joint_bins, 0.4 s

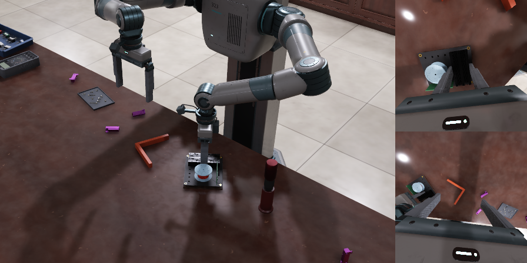R joints 99 7 -79 71 -85 104 -115, 664 21 268, 0 0 -100, 0 -100 0, 128. L joints 98 45 -114 111 -91 71 12, 561 246 31, 0 0 -100, -80 -60 0, 50. Torso joints 616. Base. Camera 1708 1122 1217, -63 -50 -60, -63 77 2

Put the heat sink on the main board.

128 128 128 128 128 128 128 255 128 128 128 128 128 128 128 129 128 128 128 128
